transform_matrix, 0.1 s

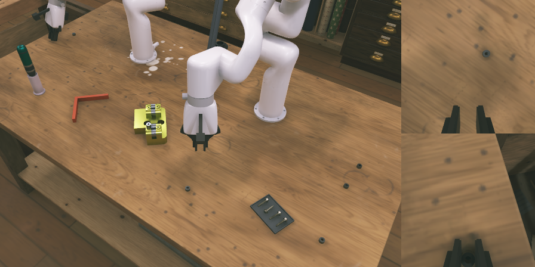R 208 -780 30, 41 -8 -91, -21 -98 -1, 16. L 452 270 133, 15 11 -98, 58 -82 0, 19. Camera 1063 694 947, -57 -39 -72, -57 82 1
right matrix: 0.887 -0.208 0.412 0.208 -0.191 -0.978 -0.081 -0.780 0.420 -0.007 -0.908 0.030; gripper: 0.016
left matrix: 0.804 0.575 0.150 0.452 0.565 -0.818 0.106 0.270 0.184 0.000 -0.983 0.133; gripper: 0.019

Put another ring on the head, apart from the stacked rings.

right matrix: 0.888 -0.208 0.411 0.208 -0.191 -0.978 -0.082 -0.780 0.419 -0.006 -0.908 0.030; gripper: 0.007
left matrix: 0.890 0.441 0.112 0.454 0.438 -0.897 0.057 0.317 0.126 -0.002 -0.992 0.130
